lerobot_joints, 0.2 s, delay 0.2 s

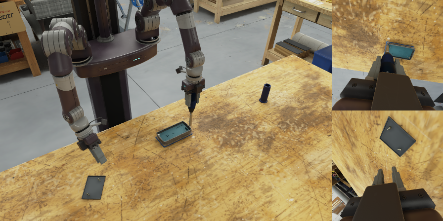R joints 24 54 15 107 -48 -29 102, 486 -287 874, 49 18 -85, -84 -16 -51, 26. L joints -1 36 18 96 0 30 2, 472 181 969, 0 0 -100, 0 -100 0, 37. Torso joints 795. Base. Camera 1256 -453 1767, -65 41 -65, 53 85 0
{"right_j1.pos": 23.8, "right_j2.pos": 54.5, "right_j3.pos": 14.8, "right_j4.pos": 107.0, "right_j5.pos": -47.9, "right_j6.pos": -29.2, "right_j7.pos": 102.3, "right_grip.pos": 27, "left_j1.pos": -1.1, "left_j2.pos": 36.5, "left_j3.pos": 17.7, "left_j4.pos": 95.9, "left_j5.pos": -0.2, "left_j6.pos": 29.7, "left_j7.pos": 1.5, "left_grip.pos": 39, "t1.pos": 794.7, "forward.pos": 0.0, "left.pos": 0.0, "turn_left.pos": 0.0}

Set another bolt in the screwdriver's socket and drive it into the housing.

{"right_j1.pos": 23.4, "right_j2.pos": 54.5, "right_j3.pos": 15.5, "right_j4.pos": 106.2, "right_j5.pos": -35.0, "right_j6.pos": -24.2, "right_j7.pos": 106.9, "right_grip.pos": 27, "left_j1.pos": -1.1, "left_j2.pos": 36.4, "left_j3.pos": 17.6, "left_j4.pos": 96.0, "left_j5.pos": -0.1, "left_j6.pos": 29.9, "left_j7.pos": 1.4, "left_grip.pos": 29, "t1.pos": 794.8, "forward.pos": -0.1, "left.pos": -0.1, "turn_left.pos": 0.0}
